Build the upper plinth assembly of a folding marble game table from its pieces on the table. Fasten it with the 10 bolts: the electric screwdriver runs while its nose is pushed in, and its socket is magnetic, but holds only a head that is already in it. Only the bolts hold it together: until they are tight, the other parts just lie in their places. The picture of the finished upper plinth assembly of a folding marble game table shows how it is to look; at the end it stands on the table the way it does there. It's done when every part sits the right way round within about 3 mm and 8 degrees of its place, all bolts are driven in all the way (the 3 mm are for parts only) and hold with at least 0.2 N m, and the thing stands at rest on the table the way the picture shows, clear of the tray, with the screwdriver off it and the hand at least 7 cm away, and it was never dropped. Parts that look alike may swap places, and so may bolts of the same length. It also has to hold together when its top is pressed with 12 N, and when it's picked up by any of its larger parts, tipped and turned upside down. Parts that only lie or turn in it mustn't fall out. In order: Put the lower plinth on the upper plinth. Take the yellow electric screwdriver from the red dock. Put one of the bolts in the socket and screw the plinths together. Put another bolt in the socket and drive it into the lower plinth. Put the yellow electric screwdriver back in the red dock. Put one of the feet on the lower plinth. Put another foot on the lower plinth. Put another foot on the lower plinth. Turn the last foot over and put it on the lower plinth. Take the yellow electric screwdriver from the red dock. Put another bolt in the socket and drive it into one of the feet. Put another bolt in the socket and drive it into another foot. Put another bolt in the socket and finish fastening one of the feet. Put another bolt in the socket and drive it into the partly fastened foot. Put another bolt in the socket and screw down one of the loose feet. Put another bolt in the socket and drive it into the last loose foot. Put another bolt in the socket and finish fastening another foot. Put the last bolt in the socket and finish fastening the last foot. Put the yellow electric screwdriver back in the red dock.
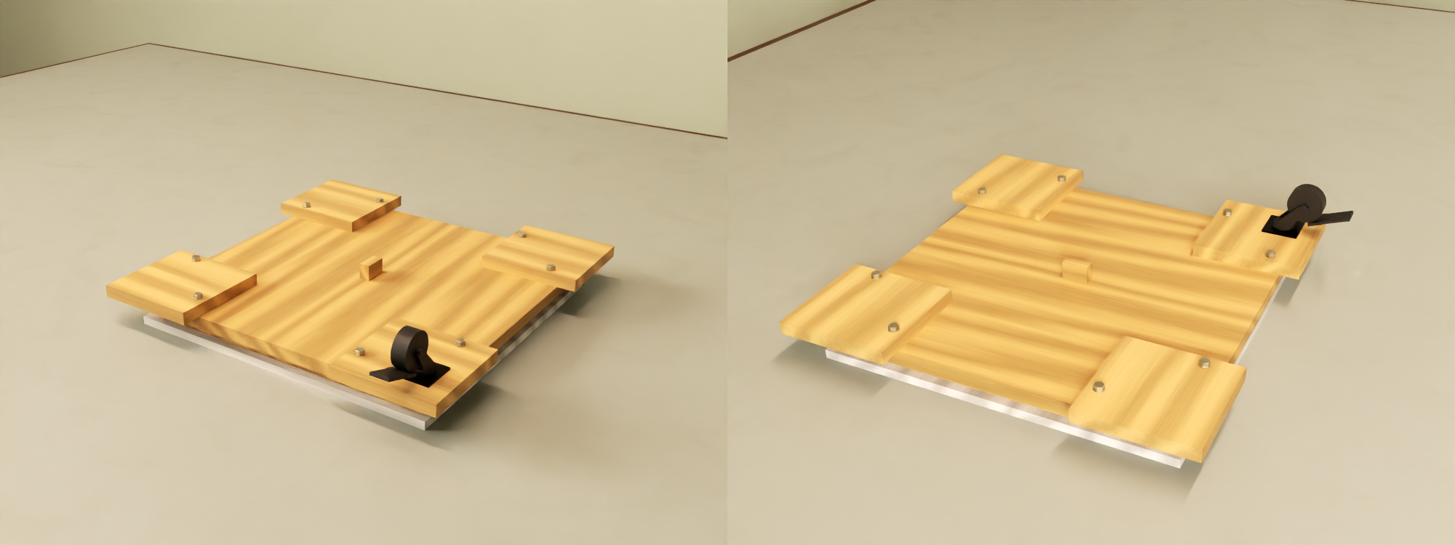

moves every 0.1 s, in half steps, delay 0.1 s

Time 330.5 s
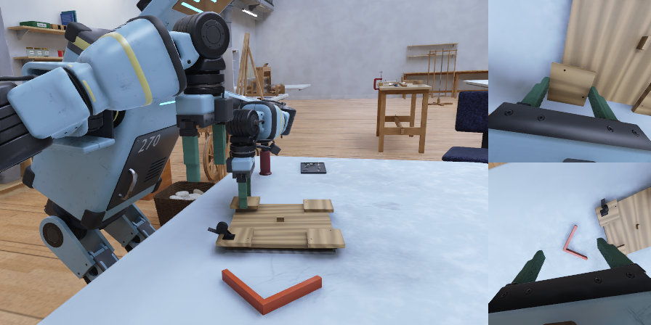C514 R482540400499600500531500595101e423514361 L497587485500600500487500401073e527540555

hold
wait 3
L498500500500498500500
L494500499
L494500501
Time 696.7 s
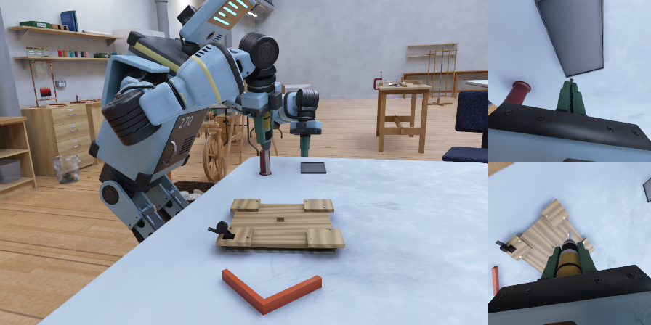C514 R512541476506596529552473581030e441521443 L553580584490596473584493446001e529552667

R532474602518484488500 L478490456495414534500
R532474600518482486500 L480488457497416538500
R531476597518484486500 L480490459498418540500
R527484593516486488500 L482490459498418542500
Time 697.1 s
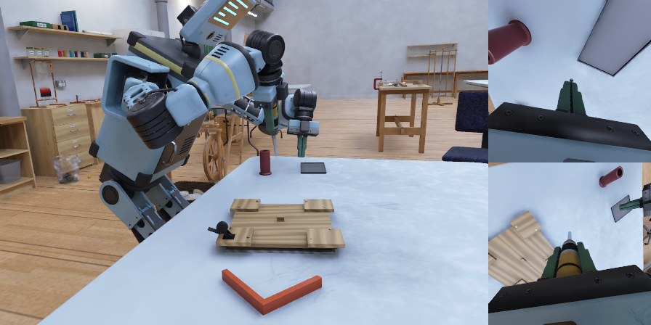C514 R519536498510590541538458582030e452524447 L548578575487592463599516506001e527558661

R522494584514488490500 L482490459498418544500
R519502565509492491500 L480488459500422544500
R514504546507494495500 L480488457501422547500
R507508525 L480488457501424551500
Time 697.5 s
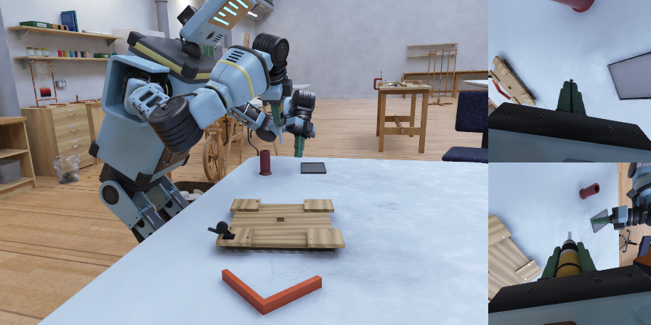C514 R524534516513585551528448581030e462528452 L544576566484587453568544558001e525563654

R505510509 L480488459503424553500
R502504502500500498500 L479488461503426553500
R500500500 L479488461502428555500
L479490461504428559500
